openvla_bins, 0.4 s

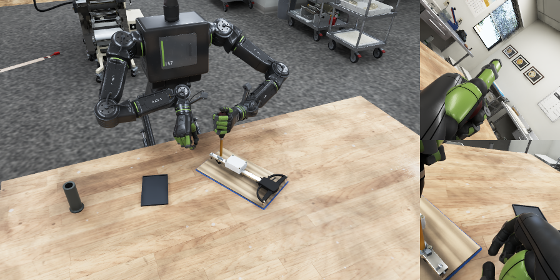R -58 29 1322, 37 84 39, -27 50 -82, 2, tips 18 35 106, 18 60 108, 6 43 74, -10 41 66, -21 39 59. L -13 -82 1194, -97 2 -23, -21 -50 84, 0, tips 68 -95 79, 21 -39 76, 5 -32 67, -11 -30 64, -29 -45 75. Base. Camera 907, 1 -79 -62

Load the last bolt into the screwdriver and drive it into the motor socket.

128 128 128 128 128 128 4 128 128 128 128 128 128 128 128 128 128 128 128 128 128 128 128 128 128 128 128 128 0 128 128 128 128 128 128 128 128 128 128 128 128 128 128 128 128 128 128
